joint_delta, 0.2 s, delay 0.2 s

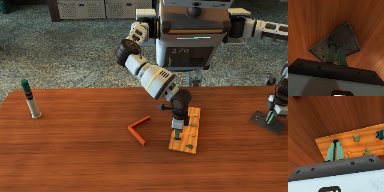R joints 127 19 -118 80 -78 66 -18, 574 -112 36, 0 0 -100, -97 26 0, 6. L joints 129 64 -122 104 -87 63 127, 475 367 17, 0 -9 -100, 100 0 0, 10. Torso joints 365. Base. Camera 1353 -278 893, -78 1 -63, 2 100 0

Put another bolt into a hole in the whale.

R496498499497497496501494 L498499500498500498499501
